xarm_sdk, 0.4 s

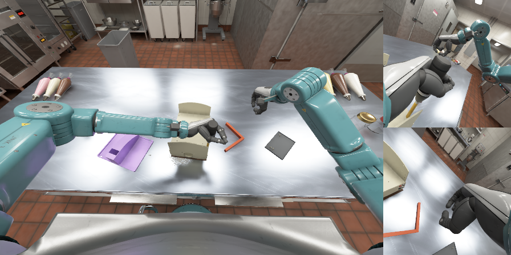R 518 -260 207, 0 0 -100, 100 0 0, 2, tips 18 34 106, 18 60 108, 6 44 74. L 363 -112 211, -57 -78 -25, -80 60 -4, 0, tips 14 -42 121, 21 -43 123, 6 -46 123. Base. Head 1 54. Camera 137 1 604, 58 1 -81, 1 -100 0
right.set_servo_cartesian([518.3, -259.6, 207.1, 179.9, 0.1, 90.0])
right.set_gripper_position(22)
right.move_thumb(17.7, 34.1, 106.4)
right.move_index(18.1, 59.6, 107.8)
right.move_middle(6.4, 43.5, 73.9)
left.set_servo_cartesian([362.8, -111.6, 211.4, -170.0, -75.2, -136.5])
left.set_gripper_position(0)
left.move_thumb(13.7, -41.6, 121.2)
left.move_index(20.9, -43.5, 123.1)
left.move_middle(5.8, -46.2, 122.7)
base.move(0.0, 0.0, 0.0)
head.move(0.7, 54.4)

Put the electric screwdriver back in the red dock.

right.set_servo_cartesian([518.3, -259.5, 207.4, 179.9, 0.1, 90.0])
right.set_gripper_position(20)
right.move_thumb(17.7, 34.9, 106.9)
right.move_index(18.1, 59.2, 107.9)
right.move_middle(6.3, 43.8, 73.4)
left.set_servo_cartesian([363.8, -112.5, 221.6, -170.1, -75.5, -136.4])
left.set_gripper_position(4)
left.move_thumb(28.7, -70.1, 105.4)
left.move_index(16.0, -11.8, 99.2)
left.move_middle(5.0, -38.3, 117.4)
base.move(0.0, 0.2, 0.0)
